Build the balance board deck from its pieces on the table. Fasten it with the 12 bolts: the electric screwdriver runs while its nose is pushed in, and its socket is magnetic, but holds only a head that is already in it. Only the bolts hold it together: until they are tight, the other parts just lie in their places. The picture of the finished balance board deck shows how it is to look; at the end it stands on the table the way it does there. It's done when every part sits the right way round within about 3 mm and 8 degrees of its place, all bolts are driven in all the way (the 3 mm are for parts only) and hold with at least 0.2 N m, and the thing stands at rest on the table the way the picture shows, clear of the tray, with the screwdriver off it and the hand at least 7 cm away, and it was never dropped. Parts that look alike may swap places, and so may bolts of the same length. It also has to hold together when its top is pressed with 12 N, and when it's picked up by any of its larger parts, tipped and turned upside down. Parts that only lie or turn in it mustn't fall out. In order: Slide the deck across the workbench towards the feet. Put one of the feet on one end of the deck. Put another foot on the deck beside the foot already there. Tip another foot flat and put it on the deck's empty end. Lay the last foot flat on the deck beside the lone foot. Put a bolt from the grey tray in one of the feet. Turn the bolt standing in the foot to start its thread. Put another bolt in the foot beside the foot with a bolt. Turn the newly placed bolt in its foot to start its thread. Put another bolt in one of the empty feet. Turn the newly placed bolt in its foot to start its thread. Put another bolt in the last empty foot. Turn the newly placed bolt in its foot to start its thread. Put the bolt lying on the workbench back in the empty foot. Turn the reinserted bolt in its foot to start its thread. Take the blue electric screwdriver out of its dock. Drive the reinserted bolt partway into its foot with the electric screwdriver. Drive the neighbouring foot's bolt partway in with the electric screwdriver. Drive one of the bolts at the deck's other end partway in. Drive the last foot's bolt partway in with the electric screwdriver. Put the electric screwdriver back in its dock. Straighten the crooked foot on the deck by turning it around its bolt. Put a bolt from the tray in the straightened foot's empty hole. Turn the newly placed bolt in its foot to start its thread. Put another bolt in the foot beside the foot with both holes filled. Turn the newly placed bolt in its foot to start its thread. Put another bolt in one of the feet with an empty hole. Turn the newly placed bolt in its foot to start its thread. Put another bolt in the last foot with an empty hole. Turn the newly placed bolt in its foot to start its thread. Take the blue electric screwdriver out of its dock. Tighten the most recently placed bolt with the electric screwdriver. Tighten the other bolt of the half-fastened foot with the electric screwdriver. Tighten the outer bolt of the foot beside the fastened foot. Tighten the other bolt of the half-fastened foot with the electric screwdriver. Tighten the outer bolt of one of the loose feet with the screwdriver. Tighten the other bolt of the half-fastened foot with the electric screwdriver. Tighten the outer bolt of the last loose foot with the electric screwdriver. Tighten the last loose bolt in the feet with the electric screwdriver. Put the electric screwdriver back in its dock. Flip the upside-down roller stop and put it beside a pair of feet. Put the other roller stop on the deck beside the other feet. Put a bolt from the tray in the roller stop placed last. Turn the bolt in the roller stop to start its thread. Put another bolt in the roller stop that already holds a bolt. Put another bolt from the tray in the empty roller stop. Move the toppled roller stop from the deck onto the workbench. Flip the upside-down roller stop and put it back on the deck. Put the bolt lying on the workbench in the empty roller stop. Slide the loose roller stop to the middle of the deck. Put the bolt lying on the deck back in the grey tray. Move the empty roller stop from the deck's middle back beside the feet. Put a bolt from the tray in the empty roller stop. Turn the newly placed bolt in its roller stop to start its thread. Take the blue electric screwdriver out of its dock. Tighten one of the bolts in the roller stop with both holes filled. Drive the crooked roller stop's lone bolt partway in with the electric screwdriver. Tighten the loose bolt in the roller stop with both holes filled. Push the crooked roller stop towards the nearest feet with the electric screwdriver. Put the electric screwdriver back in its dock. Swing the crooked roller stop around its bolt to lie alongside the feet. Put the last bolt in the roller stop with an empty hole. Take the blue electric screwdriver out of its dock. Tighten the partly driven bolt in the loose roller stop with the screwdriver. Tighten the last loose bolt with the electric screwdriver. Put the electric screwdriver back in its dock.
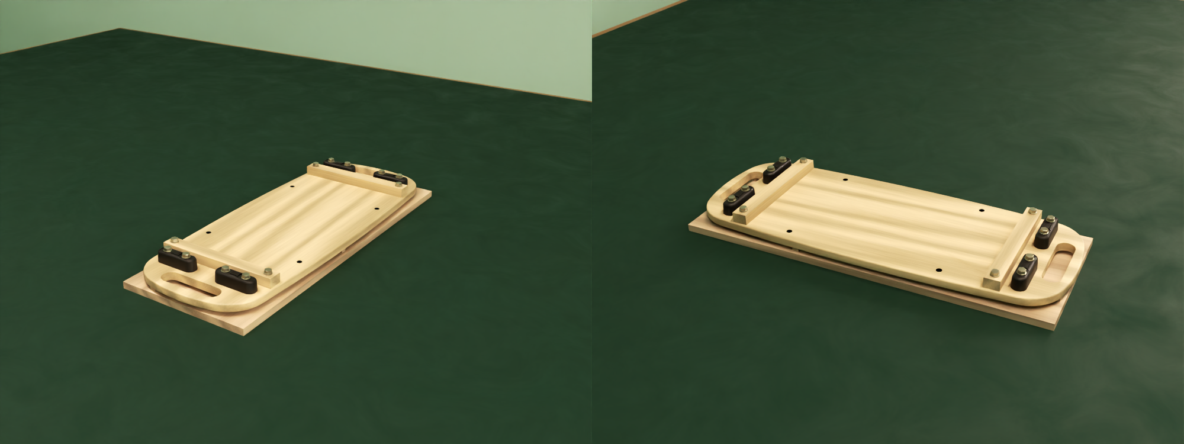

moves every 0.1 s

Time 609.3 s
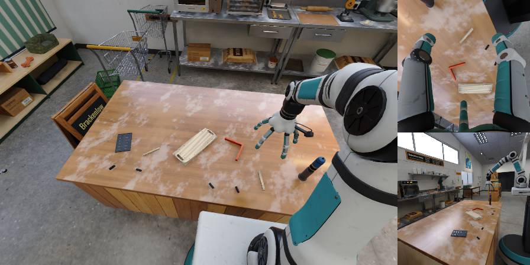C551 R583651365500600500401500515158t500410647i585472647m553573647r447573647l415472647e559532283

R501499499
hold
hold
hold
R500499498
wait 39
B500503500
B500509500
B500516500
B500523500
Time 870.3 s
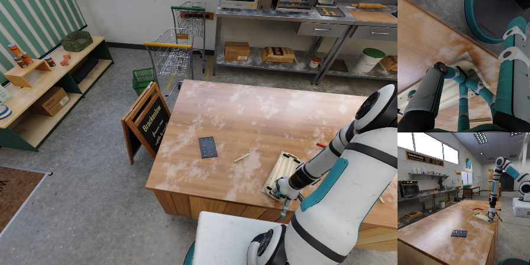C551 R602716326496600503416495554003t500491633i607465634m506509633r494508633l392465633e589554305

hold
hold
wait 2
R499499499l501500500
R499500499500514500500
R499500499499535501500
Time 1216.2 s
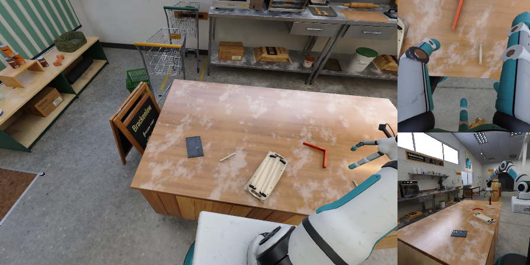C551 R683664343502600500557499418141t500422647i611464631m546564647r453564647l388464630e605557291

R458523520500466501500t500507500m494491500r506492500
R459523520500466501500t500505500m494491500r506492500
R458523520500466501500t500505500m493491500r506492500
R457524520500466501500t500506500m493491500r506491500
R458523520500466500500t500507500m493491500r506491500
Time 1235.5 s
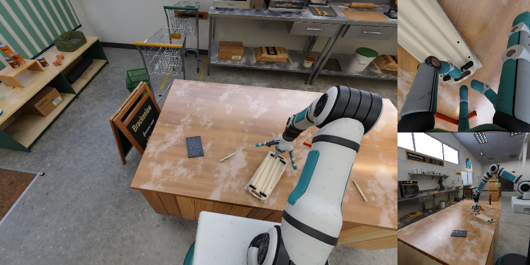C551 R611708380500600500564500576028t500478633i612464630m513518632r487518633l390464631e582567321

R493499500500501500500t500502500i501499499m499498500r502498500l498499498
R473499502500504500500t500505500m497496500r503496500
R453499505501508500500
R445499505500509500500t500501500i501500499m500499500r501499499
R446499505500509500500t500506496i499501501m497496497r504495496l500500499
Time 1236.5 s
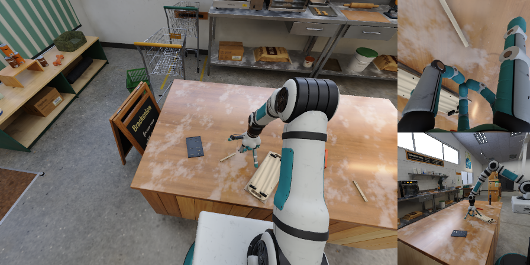C551 R565708386500600500583500556011t500486630i607465634m508511631r492510630l394465635e558563325

R446502505501509500500i504499497l493498494
R446501505500510500500i504499496
R446499506500509501500
R447499507500509501500i503499497
R447498507500509501500
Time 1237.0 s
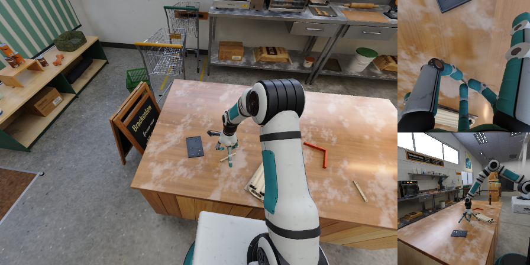C551 R538708389501600500590499543017t500483632i611464631m510513632r490514632l387463629e542565326

R446497506500509501500
R446497505500509501500
R447498505501509501500
R449500505501508500500
R453505505500507500500
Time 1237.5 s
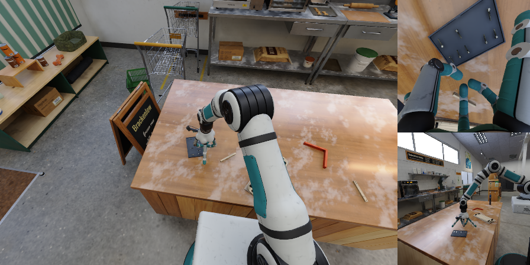C551 R506708393501600500597499525017t500483633i613464629m510513632r490514632l387463629e528570326

R458509505500505501500
R467512503
R475512501
R484509500
R491504500
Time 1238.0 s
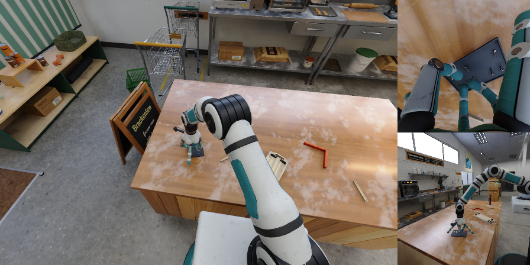C551 R490714395500600500598500521017t500483633i613464629m510513632r490514632l387463629e519579328

hold
R500499499
hold
hold
hold
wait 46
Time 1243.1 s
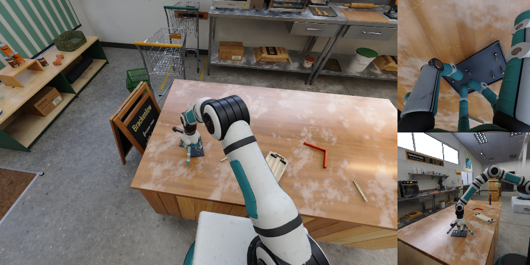C551 R489714395500600500598500521017t500483633i613464629m510513632r490514632l387463629e518580328

R500503501500500501500
R499511504499501504500
R500515505499501504500
R501512503500501503500
R501508501
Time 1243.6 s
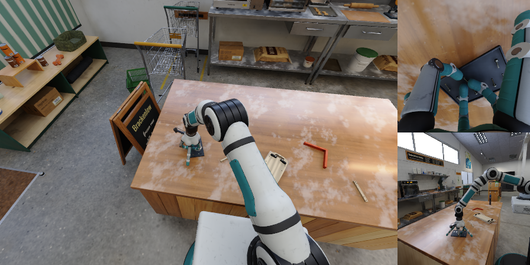C551 R488720397495600499598505520017t500483633i613464629m510513632r490514632l387463629e519585330

R501507500
R501505499
hold
hold
Rt500499502
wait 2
Rt500502501m498498500r502497500
Rt500504501m497497500r503496500
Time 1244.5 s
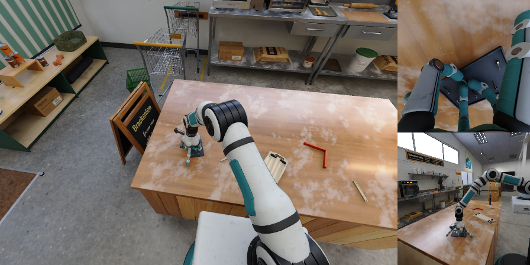C551 R488722397495600500598505520016t500485631i613464629m510513632r490514632l387463629e519586331

hold
Rt500503501m497496500r503496500
R501500499t500501499i499500501m499499499r501499499l501500501
Rt500501499i494502505m499498499r501499499l504501503
R501498499t500502499m498498499r502498499l506502505
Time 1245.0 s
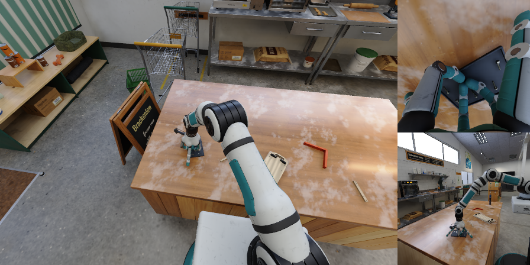C551 R488722397495600500598505520006t500489631i612464630m507509632r493509632l388464630e519586331

R501495498i494502505r502499499l506502505
R501492498i494502505m498499499l506502505
R501490498i494502505r502499499l506502505
R501492499i494502504l506502505
Ri495501503
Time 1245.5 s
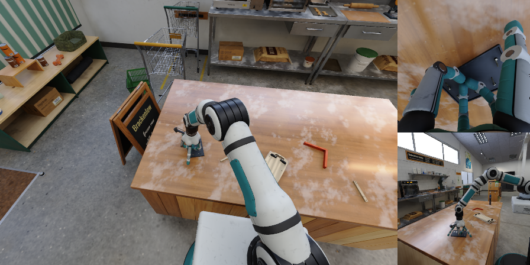C551 R488719397495600500598505520004t500491631i602467638m507508632r493509632l397467638e519584330

R501498499l502501501
Ri497501502l499500499
Rr502499498l499500499
Rl502500501
Rm497500499
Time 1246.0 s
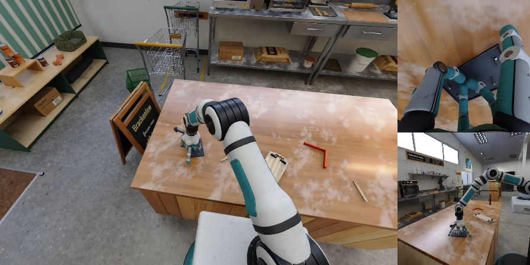C551 R488719397495600500598505520004t500491631i598468641m507508632r493508632l399467639e519584330

hold
Rl502501501
hold
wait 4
R501501500
R501504500r503499498
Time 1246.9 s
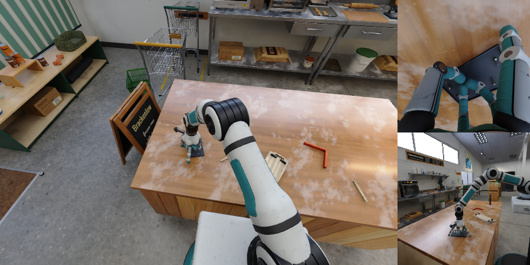C551 R488719397495600500598505520004t500491631i597468641m507508632r493509632l402468641e519584330

R501506499
R501506499
hold
R501501499t500500501
Rt500500501m499500499r501500499
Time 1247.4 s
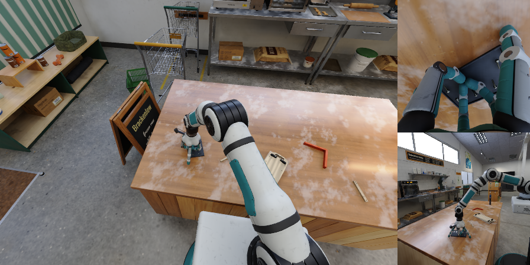C551 R488721397495600499598505520004t500491631i597468641m507508632r493509632l402468640e519586331

Rt500500499m500501500r500501500
Rt500499499
Rm501501500r499501500
Rt500498500m501501500r499501500
Rt500497500m502502500r498502500
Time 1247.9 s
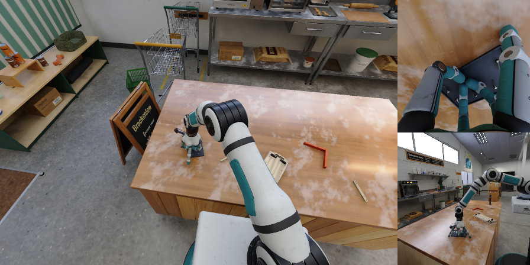C551 R488722397495600499598505520007t500490631i598468641m507509632r492510632l401468640e519586331

Rt500494500i503499498m503505500r497505500l498499499
Rt500493501i507498495m503505500l492498495
Ri510497493l489496492
Ri512496491l488496490
R501495499t500497502i510497492
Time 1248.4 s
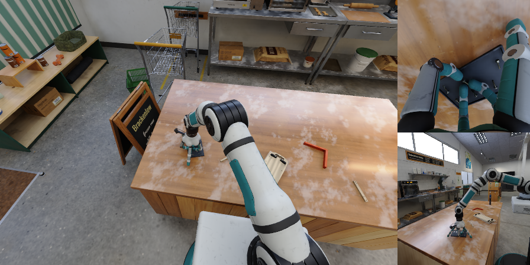C551 R489722397495600499598505520019t500483631i607465634m511514632r489514632l392465633e519586331

R500489499i506498495r500501501
R500485499
R500485499
R501490499
R501495499
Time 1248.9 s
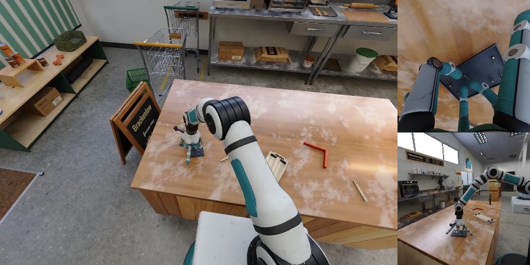C551 R488716397495600500598505520021t500481633i613463629m511515632r489515633l387463629e520582330

hold
hold
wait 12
R501497500
R503487502
R505479505500497500500t500503500m499499501r501498500
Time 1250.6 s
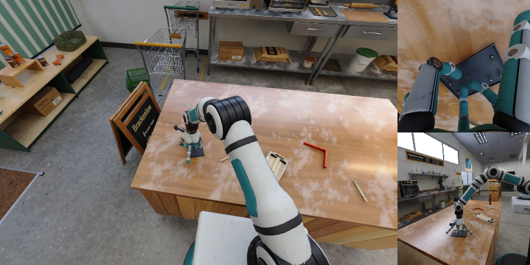C551 R489714397495600500598505520021t500481633i613463629m511515632r489515633l387463629e520581329

R506480507500486500500t500503498m499499499r501498498l501500501
R507486508501474500500t500508495i497501502m496495496r504494495l503501503
R506492507502464500500t500511492i494502505m493491493r507491493l506502505
R505497504502457500500t500499501i501500499m500500501r500500501l499500499
R504500503502455499500t500495504
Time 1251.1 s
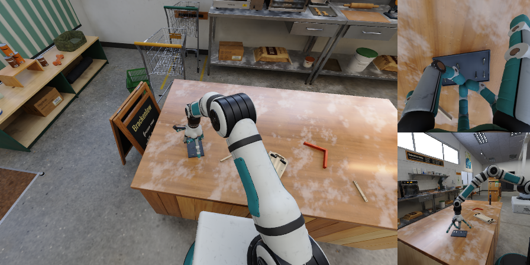C551 R491708401495600499580504559006t500490627i609465632m507509629r493509628l391464632e522579329

R504500504502455499500l496499497
R503498504502455500500
R504498504502455500500
R504499503501455499500
R504499503501455499500
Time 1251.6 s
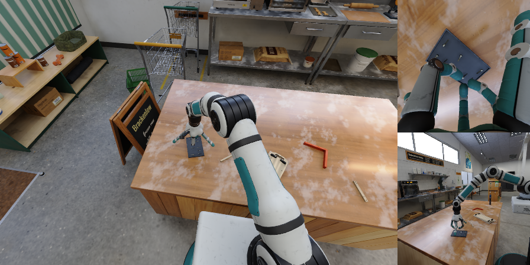C551 R493708404497600499500501600016t500483632i613464629m509513632r491513632l387463629e523580330

R503499503501455500500
R504499503501455500500
R504499503501454499500
R503498504501454499500
R503498504501455500500
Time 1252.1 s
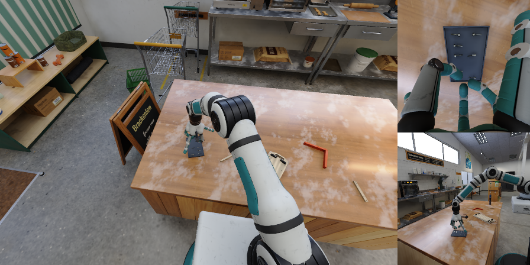C551 R495708406499600500425500566016t500483632i613464629m509513632r491513632l387463629e523582331

R504499503501456500500
R505500503501456499500
R505503505501460499500
R506510507500474500500
R507515508500488500500
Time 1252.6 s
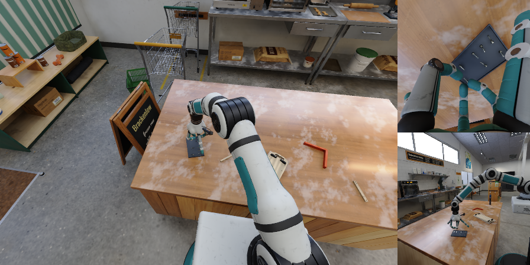C551 R497710409500600500400500500016t500483632i613464629m509513632r491513632l387463629e524585333

R505513507500496500500
R503508503501498500500
hold
R501499499
hold
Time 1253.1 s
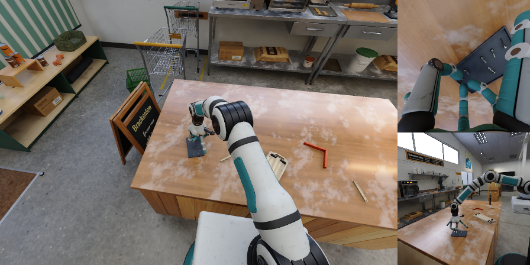C551 R498715411500600501400500495016t500483632i613464629m509513632r491513632l387463629e524590334

hold
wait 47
R501503498500500499500
R501511495500500496500
R500513494500500496500
R500510496500500497500
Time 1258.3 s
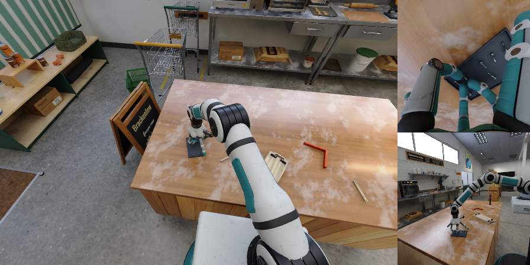C551 R499719410505600500400505495016t500483632i613464629m509513632r491513632l387463629e523592334

R501507499
R501506499
R501504499
R501501499
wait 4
Rt500503501m498497501r502498501
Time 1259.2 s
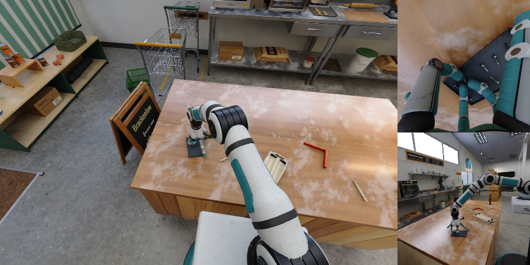C551 R499722410506600500400506495016t500484632i613464629m509513632r491513632l387463629e522595335

Rt500504501r503497501
Rt500504500m497496500r503496500
Rt500500499m499499499r501499499
Rt500503498i497501502m498498498r502498498l502501502
Ri494502505m498498498r502498498l504501504
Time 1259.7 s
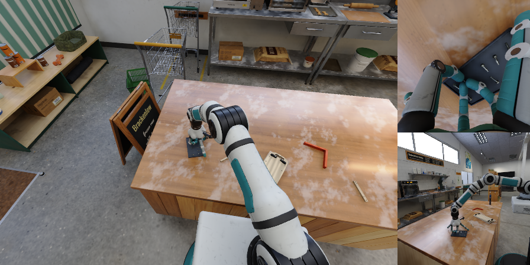C551 R499722410505600500400505495008t500487632i612464630m507510632r493510632l387463629e522595335

Ri494502505l506502505
Ri494501504l506502505
R501497499i494502505
R501494499l501500500
R500491500
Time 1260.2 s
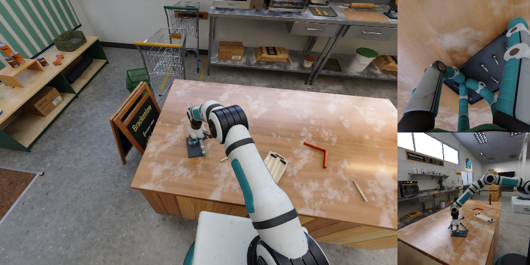C551 R499721410505600500400505495006t500490631i605466635m507509632r493509632l398467638e522594335

R500491499i494502504l498499498
R501493498i494502504
hold
hold
Rm497499499
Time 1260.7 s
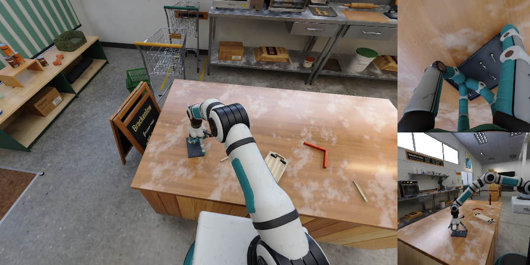C551 R499718410505600500400505495005t500490631i598468640m507509632r493509632l400467640e522592334

hold
hold
R501497499m498500499r503500499
R504488498
R509478498t500499501i501499499l495498496
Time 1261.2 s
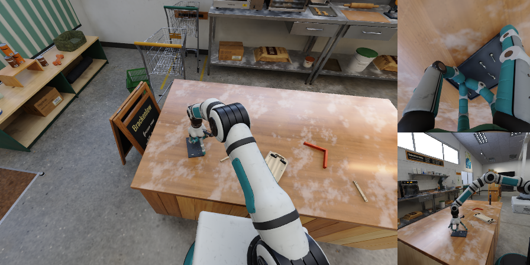C551 R499717410505600500400505495005t500490631i598468641m507509632r493509632l400467640e523590334

R518471496i502499499l494498496
R528470495499502499500i503499498m499499499r501499499l494498495
R539479493498507497500i503499498
R548490491498511496500
R552498490497513495500i502499499l501501501
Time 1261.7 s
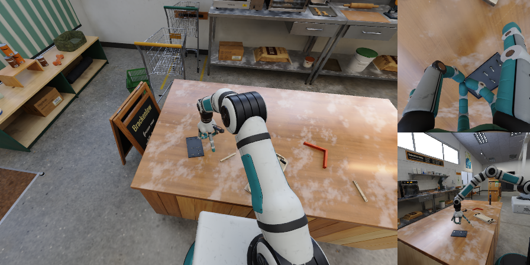C551 R513706408508600498400508502006t500489632i601467639m507508632r493509632l395466636e531578332

R554500490497514493500m499500500r501500500l502501502
R554500489497515493500i501500499
R554498488498514493500l501500500
R555498489497513491500t500501500l499500499
R555499490496513489500
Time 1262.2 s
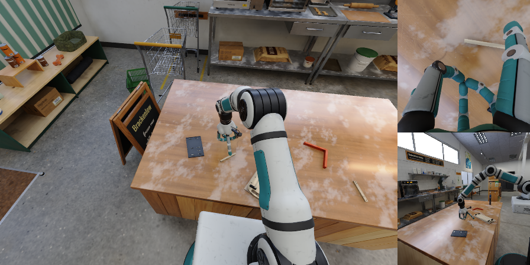C551 R545705401520597489407522529006t500489632i602467637m507508632r493509632l397467637e542576333

R554500492494511486500l499500500
R553499492492509483500i501500500r501499499l501500500
R552500491491508481500m498499499
R553500490491507480500l499500499
R553500489491507480500l499500500
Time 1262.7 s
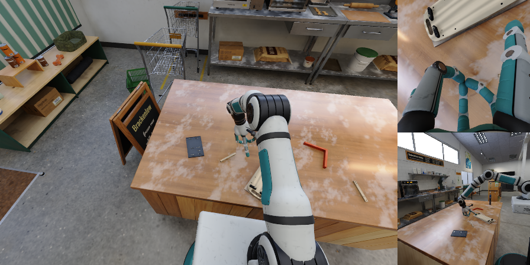C551 R575705396544585471424553539005t500490632i604467637m507508632r493508632l397467637e549586337

R554500488491506480500
R552501489492505482500i500499499
R549502490494504485500l499499499
R542501492497502490500l497499497
R533501493i501500500
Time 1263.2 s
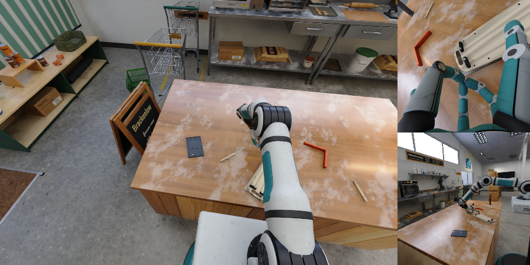C551 R602706391562565457446576537005t500490632i603466637m507508632r493508632l395466636e557598340

R522499495l499500499
R514499496l503501502
R507498498i500501500l503501502
R502499499499500499500i502499498
Ri502499498
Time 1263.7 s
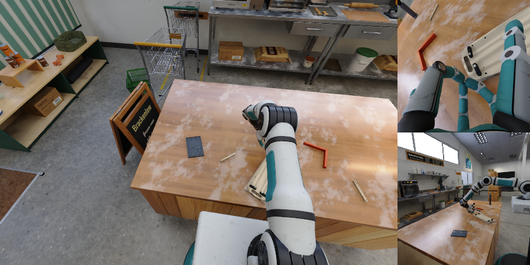C551 R609706390563565457447576537005t500490632i604467637m507508632r493508632l396466636e560598340

R500500499500500500500i499500500
R501499499m499500500
hold
hold
hold
Rm499499499
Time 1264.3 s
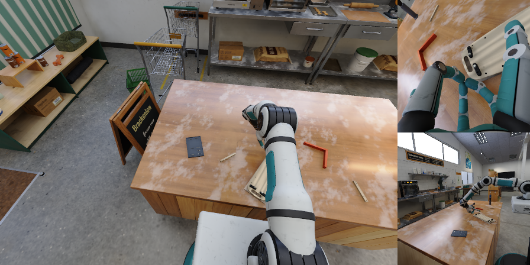C551 R609706390563564456447577537005t500490632i603466637m507508632r493508632l397467637e560599340

hold
hold
hold
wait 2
R501501493
R502503483
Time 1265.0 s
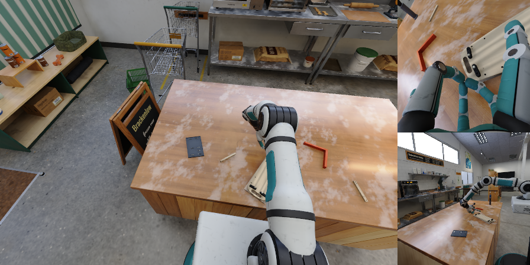C551 R609706388563564456447577537005t500490632i603466637m507508632r493508632l397467637e561598340

R503506480
R502508484
R501511490
R501512495
R501510498
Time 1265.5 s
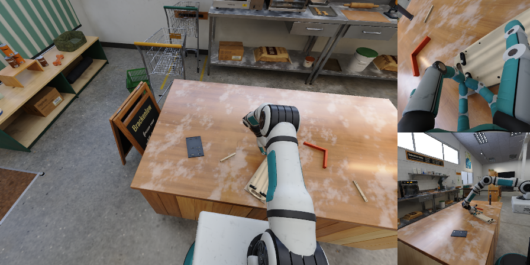C551 R610711382563564456447577537005t500490632i603466637m507508632r493508632l397467637e561597340

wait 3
R500499499
hold
hold
R500500499
R501501499
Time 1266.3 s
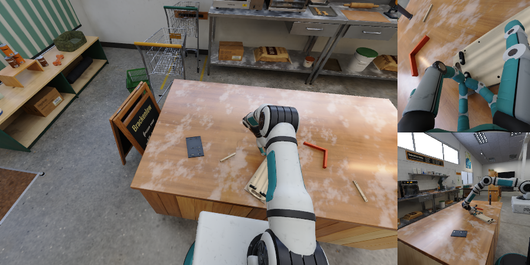C551 R609713382563564456447577537005t500490632i603466637m507508632r493508632l397467637e561598340

R501502499
hold
R500501499
R500502499
Rm499500500
